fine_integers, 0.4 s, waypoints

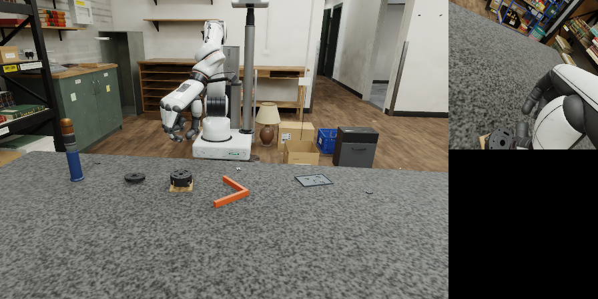R 672 -18 174, 6 -4 -100, 82 -56 7, 5, tips 24 48 155, 25 86 157, 9 62 105, -14 57 93, -30 56 85. Base. Camera 1521 212 487, -92 -11 -36, -12 99 1
67230,-1759,17447,27244,14416,499,486,2405,4767,15467,2512,8600,15699,879,6166,10464,-1391,5697,9350,-3022,5595,8450,0,0,0

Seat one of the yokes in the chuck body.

67248,-1752,13901,27238,14416,491,462,2403,4777,15474,2502,8554,15687,867,6208,10502,-1392,5696,9348,-2994,5600,8469,10,-10,0
